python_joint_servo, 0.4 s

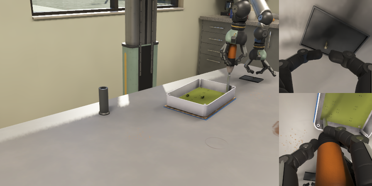R joints 92 -3 -124 70 -59 15 -44, 543 18 185, -5 -2 -100, -86 -50 5, 29, tips 0 -19 144, 23 6 146, 0 28 145, -23 6 146. L joints 62 56 -106 83 -49 -10 146, 451 400 34, 0 0 -100, -86 -50 0, 9, tips 0 14 129, 23 -102 129, 0 -13 131, -23 -101 131. Torso joints 886. Base. Camera 1288 -1117 514, -73 58 -35, 62 78 1
right.servo_j([1.605, -0.056, -2.169, 1.226, -1.034, 0.263, -0.767])
right.gripper.move(0.029)
right.move_thumb(0.000, -0.019, 0.144)
right.move_index(0.023, 0.006, 0.146)
right.move_middle(0.000, 0.028, 0.145)
right.move_ring(-0.023, 0.006, 0.146)
left.servo_j([1.088, 0.973, -1.850, 1.443, -0.859, -0.183, 2.542])
left.gripper.move(0.009)
left.move_thumb(0.000, 0.014, 0.129)
left.move_index(0.023, -0.102, 0.129)
left.move_middle(0.000, -0.013, 0.131)
left.move_ring(-0.023, -0.101, 0.131)
torso.move(0.886)
base.move(0.000, 0.000, 0.000)

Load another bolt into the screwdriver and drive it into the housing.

right.servo_j([1.607, -0.053, -2.170, 1.226, -1.035, 0.265, -0.769])
right.gripper.move(0.015)
right.move_thumb(0.000, 0.005, 0.133)
right.move_index(0.023, -0.004, 0.141)
right.move_middle(0.000, 0.007, 0.138)
right.move_ring(-0.023, -0.002, 0.143)
left.gripper.move(0.010)
left.move_thumb(0.000, 0.015, 0.129)
left.move_ring(-0.023, -0.104, 0.128)
